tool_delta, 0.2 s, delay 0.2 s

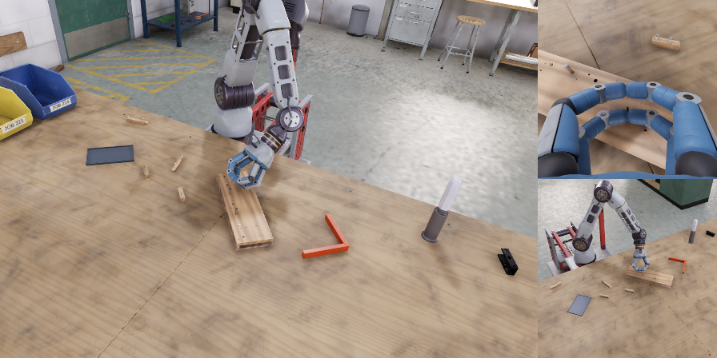R -36 713 928, -59 67 -46, -61 0 79, 0, tips 18 -7 130, 18 5 130, -18 7 130, -18 -7 130. Base. Camera 764, 5 59 80, 100 -9 0

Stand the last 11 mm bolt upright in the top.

R503517500475475527501t500502499i500496498m500497498r500504498
